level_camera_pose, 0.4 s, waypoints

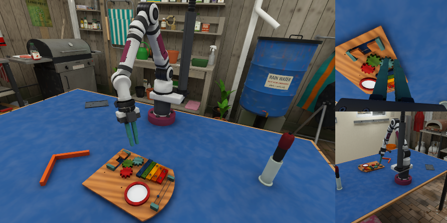R -108 403 498, 19 97 -17, 81 -6 58, 10. Camera 485, 3 46 89, 100 -7 0
R473601375519597483581494558010

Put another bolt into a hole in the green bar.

R444600398504599511586491549010
